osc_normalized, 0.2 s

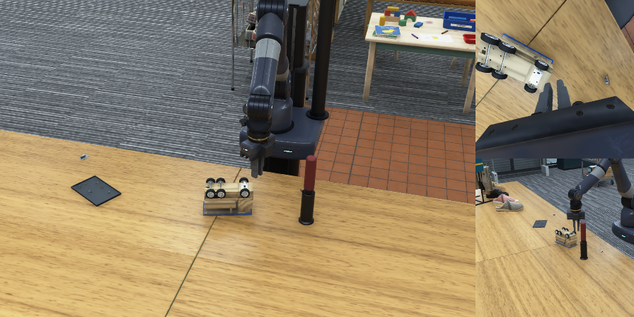R 509 51 124, -1 -1 -100, -89 45 0, 12. Base. Camera 2003 400 1120, -82 -23 -53, -27 96 1

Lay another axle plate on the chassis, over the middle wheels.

[-0.045, 0.069, 0.005, -0.002, 0.000, 0.467, 0.13, 0.000, 0.000, 0.000]
